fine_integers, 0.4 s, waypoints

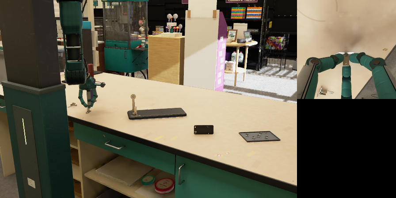R 356 236 42, 0 0 -100, -99 16 0, 14, tips 0 -15 153, 13 8 153, -14 8 153. Base. Camera -728 -957 543, 78 56 -28, 58 -81 -1
35575,23603,4244,20395,-23871,-17,1414,0,-1503,15252,1311,757,15279,-1381,797,15257,0,0,0

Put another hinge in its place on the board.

35574,23600,4245,20397,-23868,-16,0,0,-694,15253,531,295,15288,-697,391,15264,-8,0,-1
